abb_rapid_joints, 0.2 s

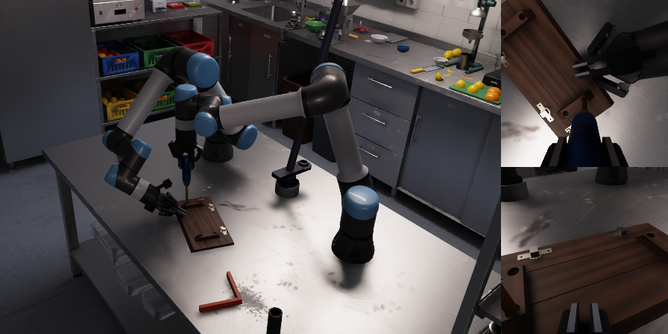R joints 7 35 100 87 52 29, 470 -83 792, -65 55 -52, 64 77 0, 10. L joints 45 21 85 107 90 81, 413 -121 966, 0 0 -100, 59 -81 0, 32. Camera 1267 1269 1892, -56 -67 -50, -79 62 5
T_ROB_R: MoveAbsJ [7.0,35.2,100.1,87.2,51.5,29.3], vmax, fine, tool0;
T_ROB_R: g_MoveTo 10.0;
T_ROB_L: MoveAbsJ [45.0,21.4,85.4,107.2,90.2,81.0], vmax, fine, tool0;
T_ROB_L: g_MoveTo 32.4;

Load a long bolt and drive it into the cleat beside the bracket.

T_ROB_R: MoveAbsJ [7.1,35.3,100.3,88.1,51.7,29.5], vmax, fine, tool0;
T_ROB_L: MoveAbsJ [45.0,21.5,86.0,108.1,90.2,80.9], vmax, fine, tool0;
T_ROB_L: g_MoveTo 22.6;
